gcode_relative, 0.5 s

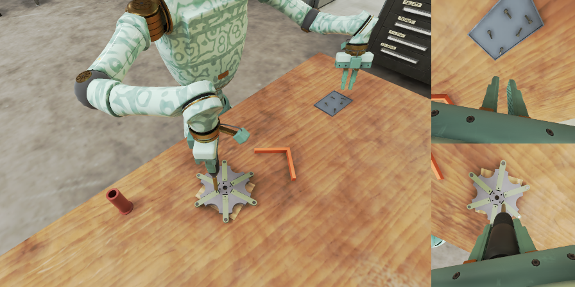R 523 -349 213, 2 3 -100, 71 -70 0, 35. L 554 289 132, 26 -21 -94, 80 60 9, 15. Base. Camera 806 -522 712, -51 34 -79, 63 77 -7

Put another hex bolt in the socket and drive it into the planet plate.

T1 G91 G1 X0.0 Y0.0 Z0.0 A0.0 B0.0 C0.0 S25.2
T2 G91 G1 X-25.6 Y40.5 Z-35.9 A5.9 B12.7 C35.2 S15.0
